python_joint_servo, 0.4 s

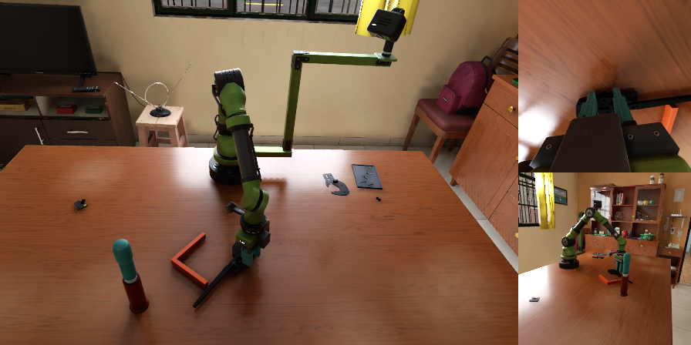R joints 1 37 13 99 -25 54 -51, 438 68 33, -1 0 -100, 81 -58 -1, 31. Camera 1037 26 797, -79 7 -61, 4 100 5
arm.servo_j([0.025, 0.642, 0.236, 1.726, -0.440, 0.935, -0.898])
arm.gripper.move(0.031)

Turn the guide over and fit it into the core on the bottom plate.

arm.servo_j([0.024, 0.654, 0.234, 1.727, -0.438, 0.918, -0.892])
arm.gripper.move(0.000)
